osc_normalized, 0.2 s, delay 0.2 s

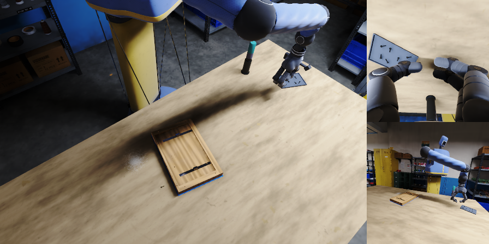R 780 -7 76, -1 0 -100, -43 -90 0, 24, tips 0 -24 159, 15 22 160, -15 23 160. Base. Camera 732 -1055 954, -27 53 -80, 89 45 1

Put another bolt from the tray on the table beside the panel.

[0.077, 0.207, -0.060, -0.011, 0.005, 0.063, 0.69, 0.000, 0.000, 0.000, 0.000, 0.000, 0.000, 0.000, 0.000, 0.000, 0.000, 0.000, 0.000]
